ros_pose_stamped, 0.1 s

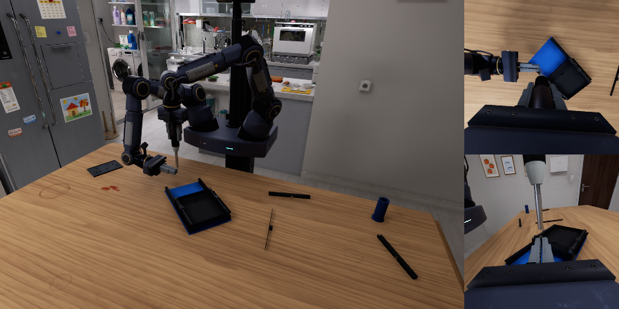R 449 -91 115, 0 100 -10, 100 0 1, 3. L 451 -71 282, -1 0 -100, 1 100 0, 32. Base. Camera 1301 503 723, -83 -32 -46, -37 93 3
right_pose: {position: {x: 0.4493, y: -0.0913, z: 0.1149}, orientation: {x: -0.523, y: -0.524, z: -0.477, w: 0.474}}
right_gripper: {position: 0.0025}
left_pose: {position: {x: 0.4513, y: -0.0709, z: 0.2817}, orientation: {x: -0.004, y: -1.000, z: -0.001, w: 0.003}}
left_gripper: {position: 0.0321}
base: {forward: 0.0000, left: 0.0000, turn_left: 0.000}

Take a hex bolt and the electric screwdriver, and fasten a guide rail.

right_pose: {position: {x: 0.4493, y: -0.0915, z: 0.1150}, orientation: {x: -0.523, y: -0.524, z: -0.477, w: 0.473}}
right_gripper: {position: 0.0053}
left_pose: {position: {x: 0.4500, y: -0.0788, z: 0.2779}, orientation: {x: -0.003, y: -1.000, z: 0.000, w: 0.001}}
left_gripper: {position: 0.0001}
